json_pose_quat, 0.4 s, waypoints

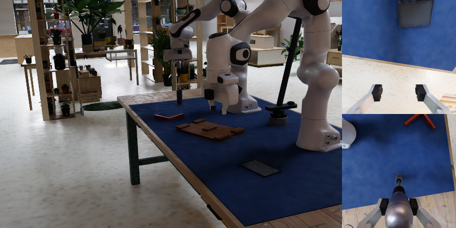R 345 -694 284, 7 37 -93, 99 -17 0, 34. L 593 453 260, 0 0 -100, -17 98 0, 56. Camera 1180 1678 610, -30 -92 -26, -95 32 -3
{"right": {"position": [0.345, -0.694, 0.284], "rotation": [0.123, -0.751, -0.632, -0.147], "gripper": 0.034}, "left": {"position": [0.593, 0.453, 0.260], "rotation": [0.001, 0.088, -0.996, 0.000], "gripper": 0.056}}

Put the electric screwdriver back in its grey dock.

{"right": {"position": [0.344, -0.694, 0.236], "rotation": [0.122, -0.752, -0.631, -0.146], "gripper": 0.000}}
